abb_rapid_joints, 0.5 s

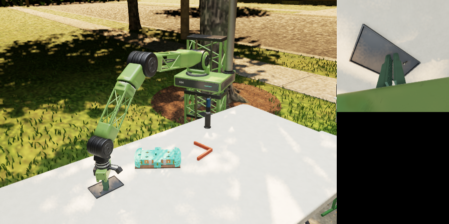R joints 0 76 59 1 46 61, 1098 9 761, 0 0 -100, 87 49 0, 6. Torso joints 786. Base. Camera 1859 820 1641, -78 -47 -41, -50 86 -2
MoveAbsJ [-0.4,75.6,59.0,0.5,45.9,61.2], vmax, fine, tool0;
g_MoveTo 6.1;
Set_torso [786.1];
Set_base [0.0,0.0,0.0];

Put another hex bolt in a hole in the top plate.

MoveAbsJ [0.7,71.8,65.5,9.2,44.9,56.2], vmax, fine, tool0;
g_MoveTo 0.2;
Set_base [-0.1,0.0,0.0];
